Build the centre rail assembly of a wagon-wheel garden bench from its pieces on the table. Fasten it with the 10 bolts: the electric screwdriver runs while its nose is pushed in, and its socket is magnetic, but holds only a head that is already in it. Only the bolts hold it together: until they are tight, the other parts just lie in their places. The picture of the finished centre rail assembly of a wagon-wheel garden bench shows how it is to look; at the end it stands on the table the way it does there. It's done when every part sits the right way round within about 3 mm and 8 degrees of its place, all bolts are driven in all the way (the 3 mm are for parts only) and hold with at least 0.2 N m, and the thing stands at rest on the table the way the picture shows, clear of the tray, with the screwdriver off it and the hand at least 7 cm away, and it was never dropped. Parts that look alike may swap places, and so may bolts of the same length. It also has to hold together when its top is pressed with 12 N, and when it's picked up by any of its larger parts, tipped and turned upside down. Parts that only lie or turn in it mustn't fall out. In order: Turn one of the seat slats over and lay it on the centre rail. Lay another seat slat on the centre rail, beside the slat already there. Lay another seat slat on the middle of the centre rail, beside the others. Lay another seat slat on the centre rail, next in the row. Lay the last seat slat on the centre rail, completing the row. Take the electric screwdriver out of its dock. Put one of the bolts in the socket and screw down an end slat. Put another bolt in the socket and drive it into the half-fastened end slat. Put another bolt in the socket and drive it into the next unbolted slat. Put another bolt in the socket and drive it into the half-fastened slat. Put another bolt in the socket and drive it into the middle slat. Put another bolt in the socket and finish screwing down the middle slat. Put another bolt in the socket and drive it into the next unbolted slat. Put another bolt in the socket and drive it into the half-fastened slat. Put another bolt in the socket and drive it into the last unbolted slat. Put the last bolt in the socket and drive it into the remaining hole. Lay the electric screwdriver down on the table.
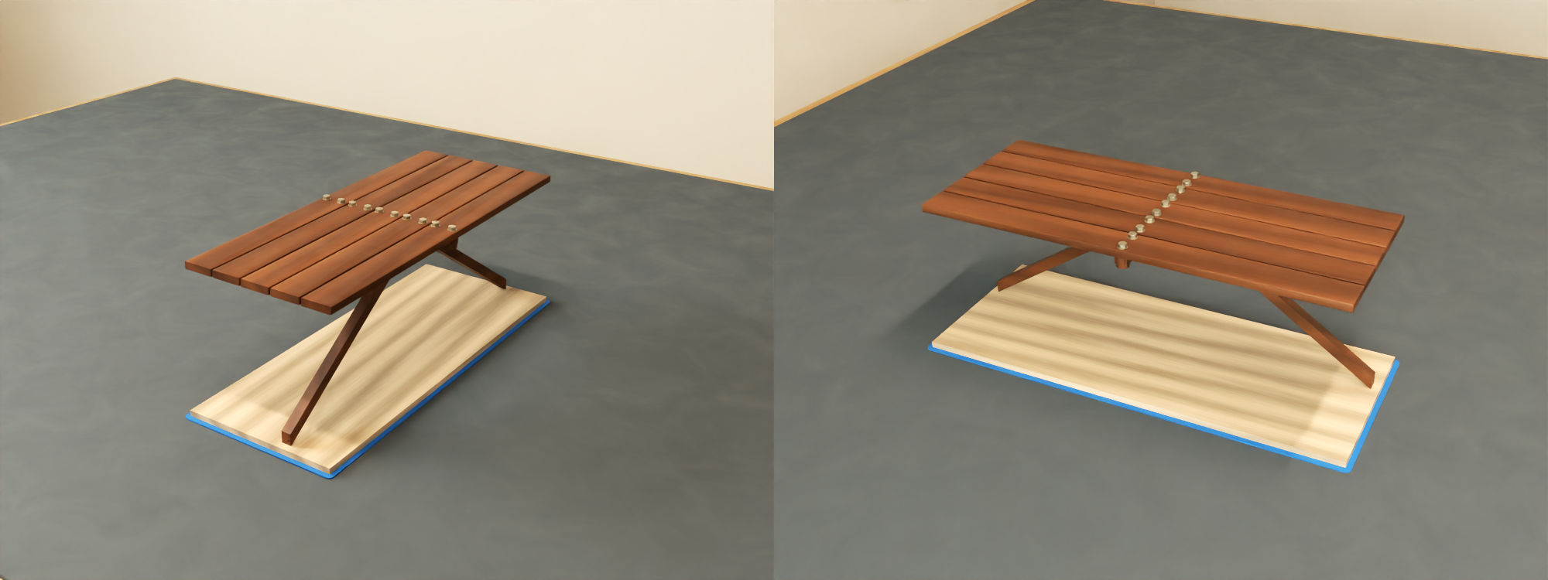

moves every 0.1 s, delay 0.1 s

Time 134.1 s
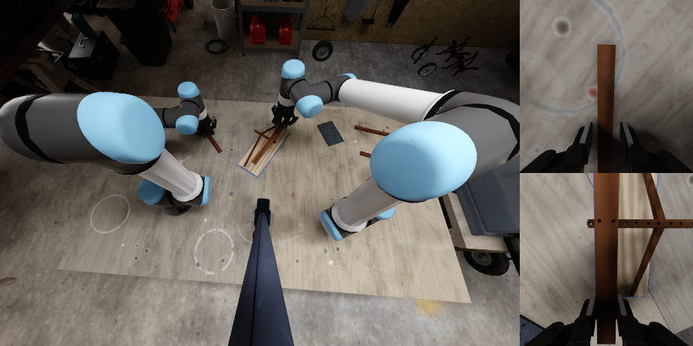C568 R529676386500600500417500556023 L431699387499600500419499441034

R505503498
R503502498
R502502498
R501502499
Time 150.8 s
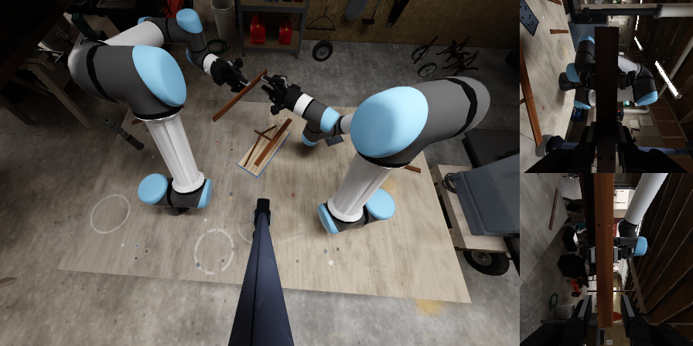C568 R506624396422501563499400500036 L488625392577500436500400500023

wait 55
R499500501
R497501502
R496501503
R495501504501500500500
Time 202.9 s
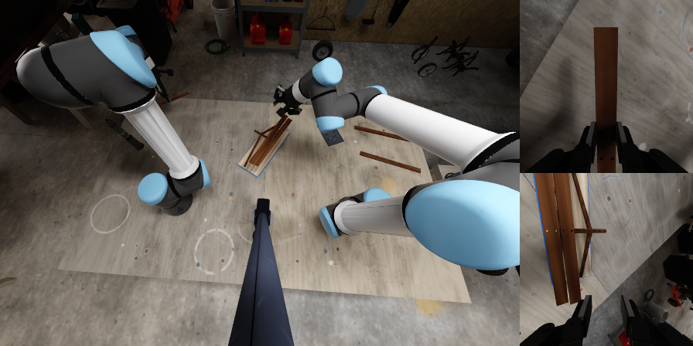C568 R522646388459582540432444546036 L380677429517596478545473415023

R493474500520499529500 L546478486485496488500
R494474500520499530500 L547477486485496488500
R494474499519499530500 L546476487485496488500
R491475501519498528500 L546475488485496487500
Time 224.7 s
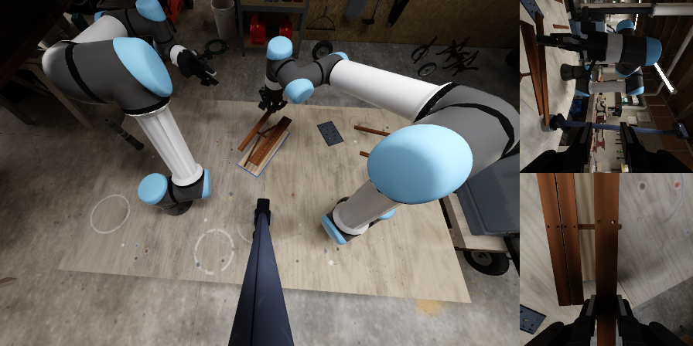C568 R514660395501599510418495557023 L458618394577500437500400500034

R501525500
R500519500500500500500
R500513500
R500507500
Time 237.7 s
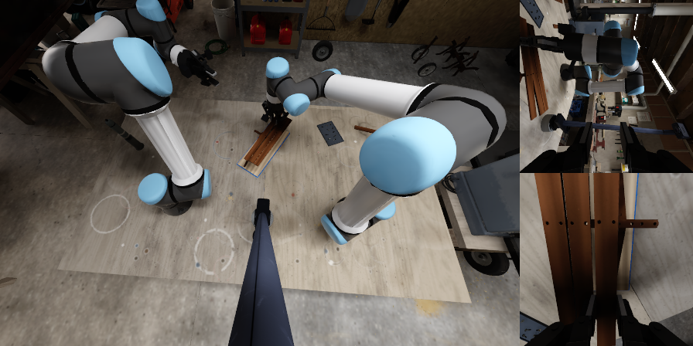C568 R520674392506600508417500556023 L458618394577500436500400500034

R501502499
R500502499
hold
hold
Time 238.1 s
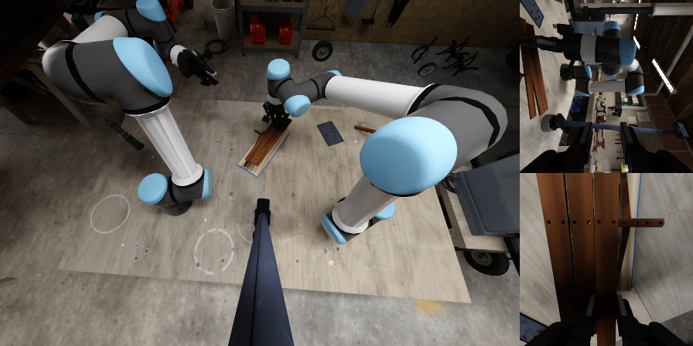C568 R520675391505600508417500556023 L458618394577500436500400500034

hold
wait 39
R500500500500500500514
R500500500500500500507
hold
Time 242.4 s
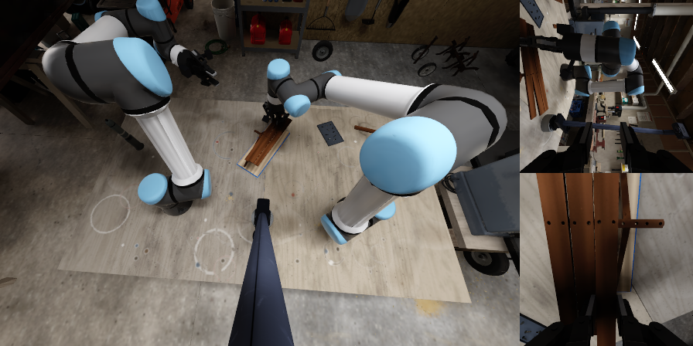C568 R520675391505600507417500556030 L458618394577500436500400500034

hold
hold
R500497500
R500493500
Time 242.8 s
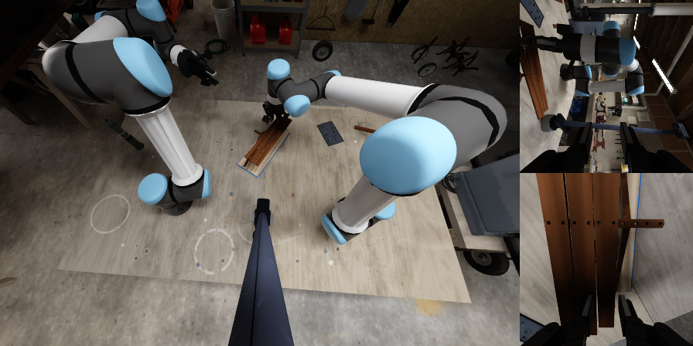C568 R520675391505600508417500556030 L458618394577500436500400500034

R500487500
R500481500500500500504
R504476501500499500500
R510474501500496500500
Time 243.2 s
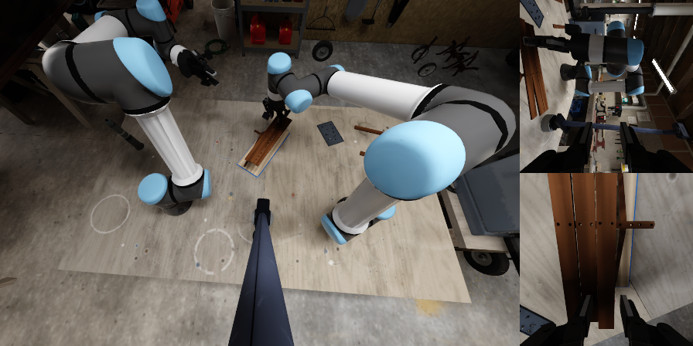C568 R520667391505600508417500556034 L458618394577500436500400500034

R522481501499492500500
R536491502499487499500
R546501503499483499500
R548505503499481499500
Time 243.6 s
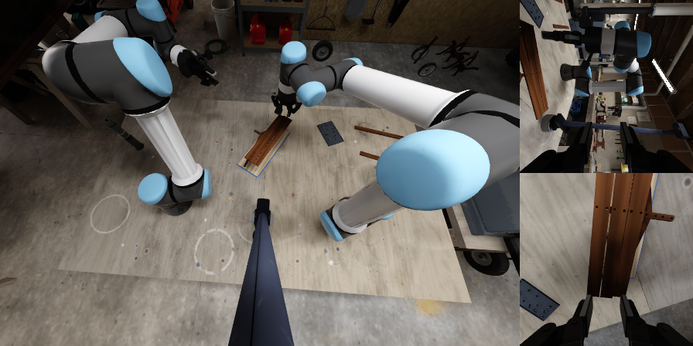C568 R532662392504600508410500543034 L458618394577500437500400500034

R550507503498481499500
R551507503499482499500
R552508503499481499500
R551507503499481499500
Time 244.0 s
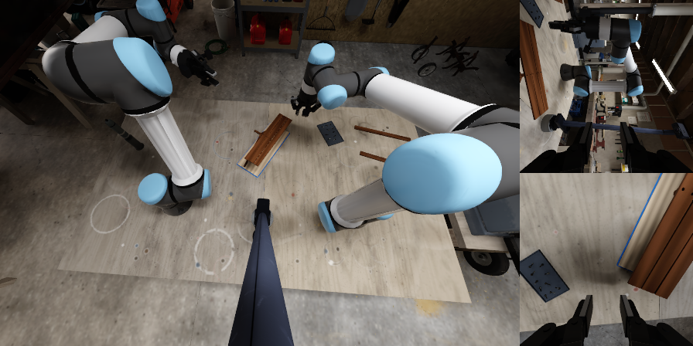C568 R557665393502600507401501511034 L458618394577500437500400500034

R549507503499482499500
R551507503499481498500
R551507503499481498500
R550507503499481499500
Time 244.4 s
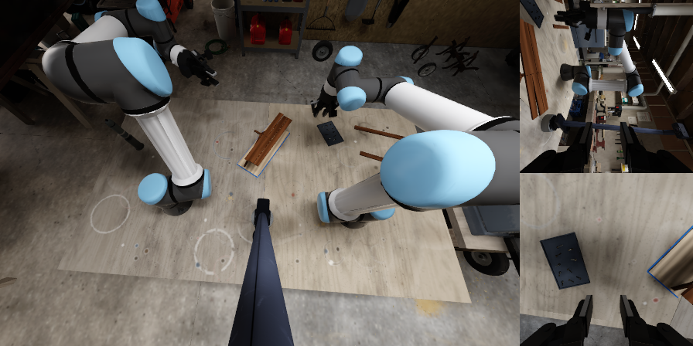C568 R578668394501600506401502483034 L458618394577500437500400500034

R550507503499481499500
R551508503499481498500
R550507503499482498500
R551507503499482499500
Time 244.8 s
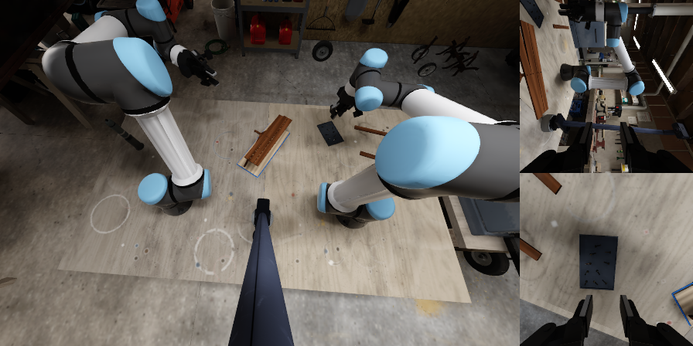C568 R600671395500600505410502456034 L458618394577500437500400500034

R550507503499482499500
R551508503499481499500
R549507503499481498500
R551508503499481498500
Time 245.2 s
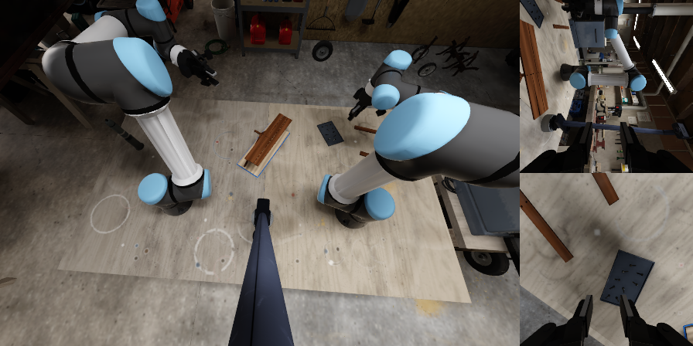C568 R622675396499600503426502433034 L458618394577500437500400500034

R551507503499481499500
R550507503499481499500
R551507503499481498500
R550507503499481498500
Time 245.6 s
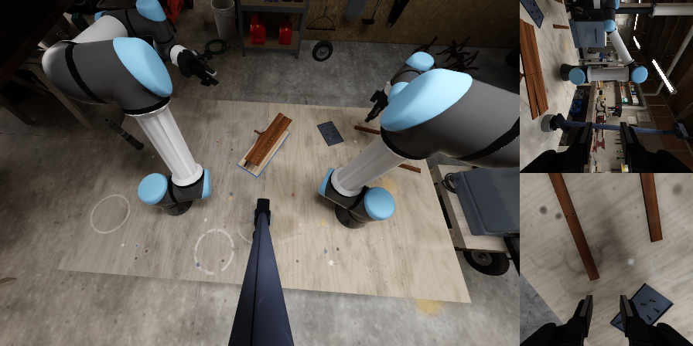C568 R645678397499600502449501414034 L458618394577500437500400500034

R548511503499482499500
R544516503499484499500
R534524502499488499500
R517529501500494499500
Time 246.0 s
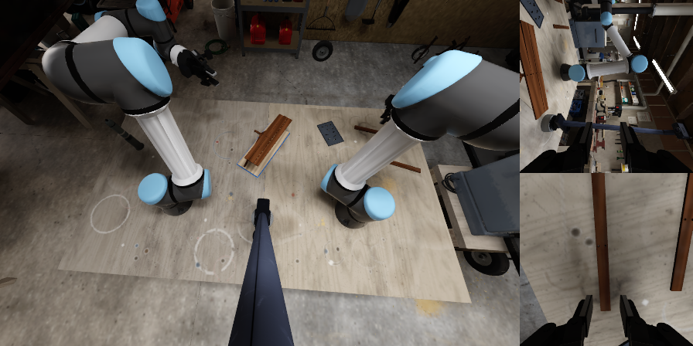C568 R662683398499600500469500405034 L458618394577500437500400500034

R505530500
R500527501
R499520501
R499514500
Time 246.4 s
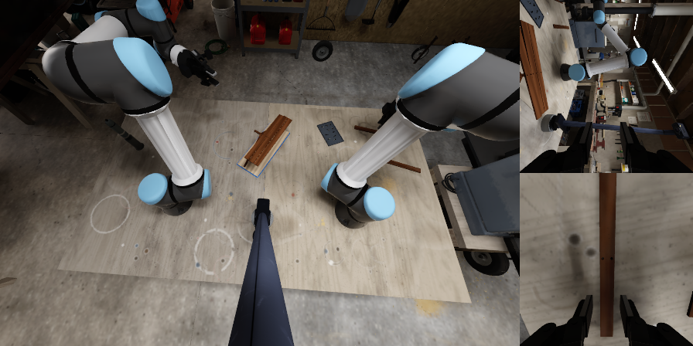C568 R665695398499600500472500404034 L458618394577500436500400500034

R500507500
hold
hold
R499500500
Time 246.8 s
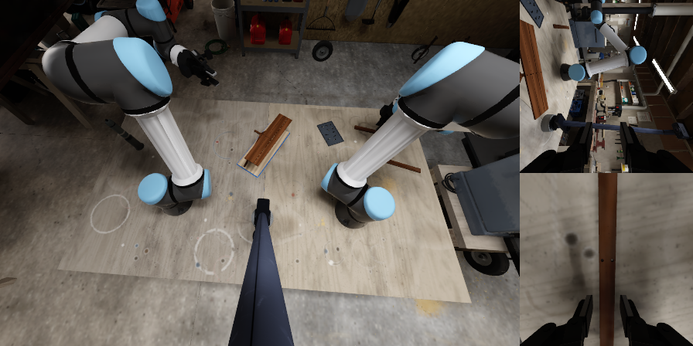C568 R665698398500600500472500404034 L458618394577500436500400500034

R499501500500499500500
hold
hold
hold
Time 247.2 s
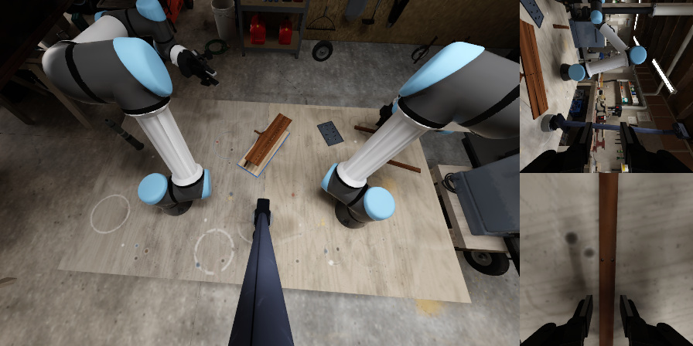C568 R664698398500600500473500404034 L458618394577500436500400500034

hold
hold
hold
hold
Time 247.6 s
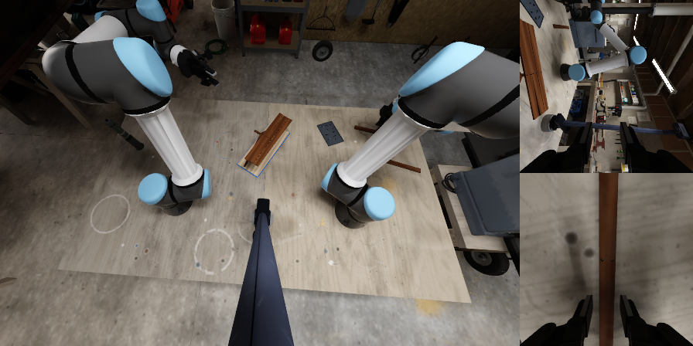C568 R664698398500600500473500404034 L458618394577500436500400500034

hold
hold
hold
hold
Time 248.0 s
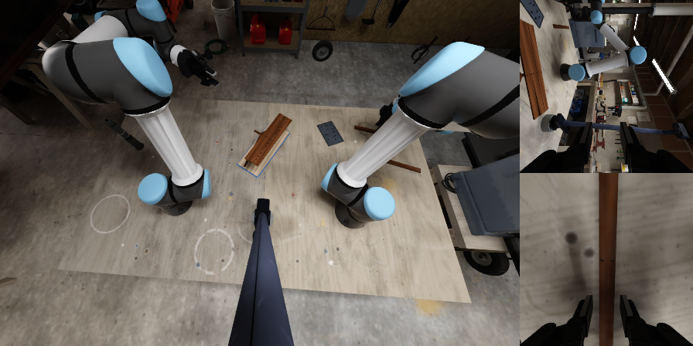C568 R664698398500600500472500404034 L458618394577500436500400500034

hold
hold
hold
hold
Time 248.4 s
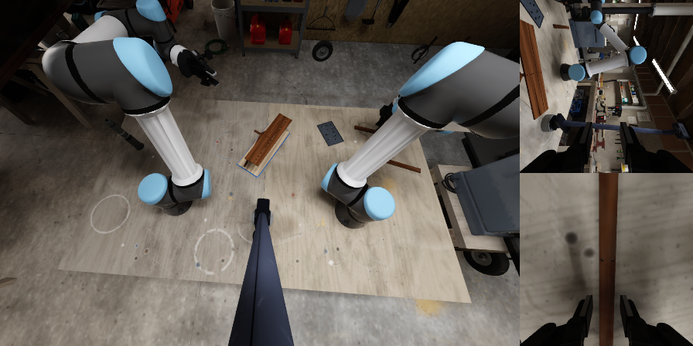C568 R664698398500600500472500404034 L458618394577500436500400500034

hold
hold
hold
hold
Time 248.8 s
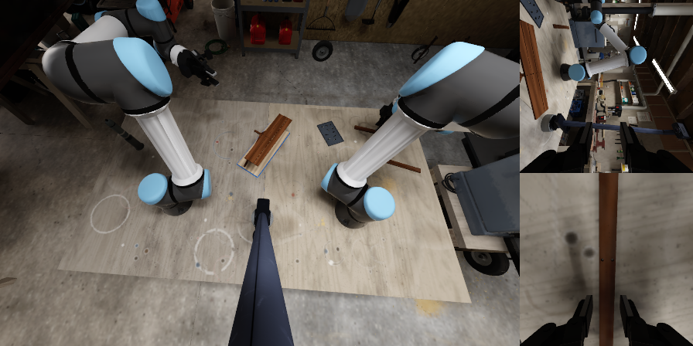C568 R664698398500600500472500404034 L458618394577500436500400500034

hold
hold
hold
hold
